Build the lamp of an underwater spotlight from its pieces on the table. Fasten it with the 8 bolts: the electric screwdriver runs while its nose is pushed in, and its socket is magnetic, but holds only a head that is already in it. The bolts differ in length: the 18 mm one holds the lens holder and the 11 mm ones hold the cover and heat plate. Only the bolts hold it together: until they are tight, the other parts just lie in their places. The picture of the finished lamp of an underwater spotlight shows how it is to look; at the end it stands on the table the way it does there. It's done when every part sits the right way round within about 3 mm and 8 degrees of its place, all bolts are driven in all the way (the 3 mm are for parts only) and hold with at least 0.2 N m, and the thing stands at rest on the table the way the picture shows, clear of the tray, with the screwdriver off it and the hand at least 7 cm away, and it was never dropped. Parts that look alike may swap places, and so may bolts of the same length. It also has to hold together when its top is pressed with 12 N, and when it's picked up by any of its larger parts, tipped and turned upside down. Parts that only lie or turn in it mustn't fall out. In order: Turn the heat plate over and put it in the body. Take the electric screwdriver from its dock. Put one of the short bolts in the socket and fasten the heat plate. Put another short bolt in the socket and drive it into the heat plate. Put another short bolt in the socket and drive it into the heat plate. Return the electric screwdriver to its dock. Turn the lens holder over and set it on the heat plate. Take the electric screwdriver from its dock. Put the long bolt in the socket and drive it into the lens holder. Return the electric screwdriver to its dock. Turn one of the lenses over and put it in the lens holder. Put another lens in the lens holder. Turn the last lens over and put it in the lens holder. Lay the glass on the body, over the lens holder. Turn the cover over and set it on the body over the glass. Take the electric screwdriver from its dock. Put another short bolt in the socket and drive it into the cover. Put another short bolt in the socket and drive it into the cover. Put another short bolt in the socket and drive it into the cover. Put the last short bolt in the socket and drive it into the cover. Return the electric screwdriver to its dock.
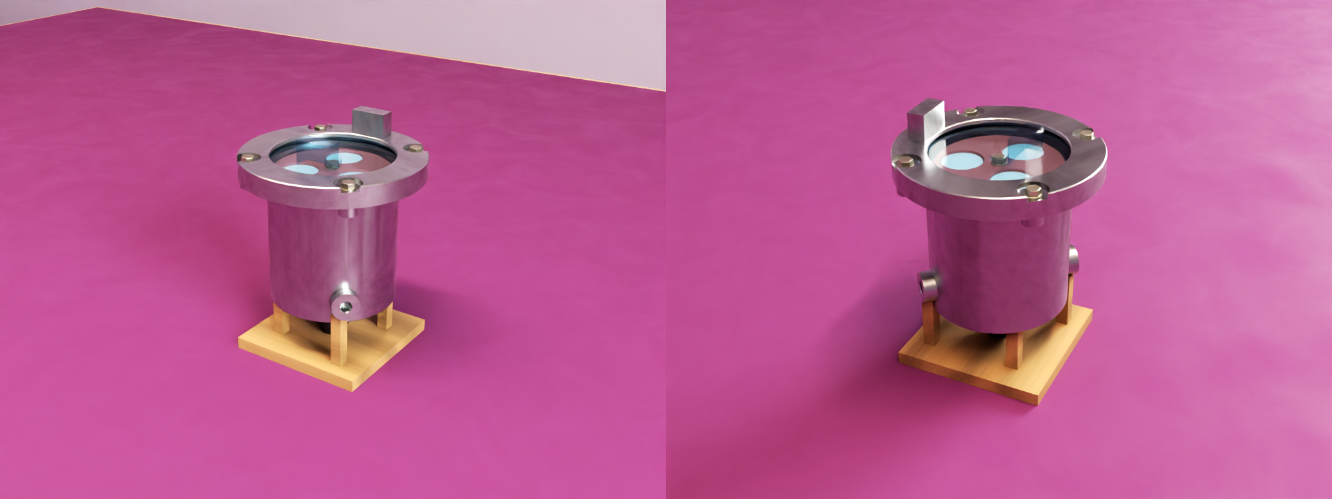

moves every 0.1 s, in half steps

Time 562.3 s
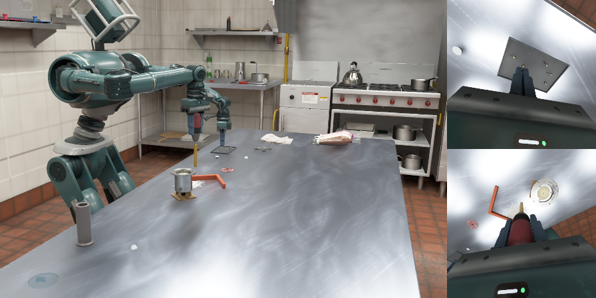C513 R473583652500600499437499422036e415536605 L499628805499600498514502599002e437540832

L487472424480480512500
L484492401474474516500
L480500393472470517500
L480500389471470519500
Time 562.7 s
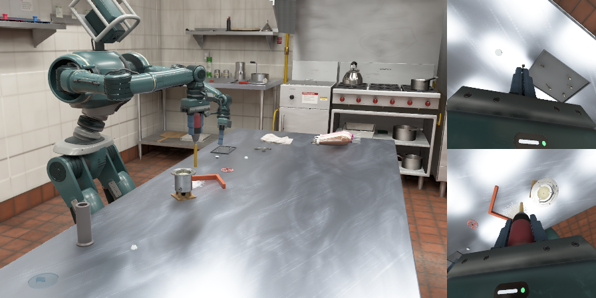C513 R473583652500600499437499422036e415536605 L496625786491598481496519598002e440541830

L480498389472472521500
L480496389474474522500e531508476
L481494387476472523500
L483492387475474525500
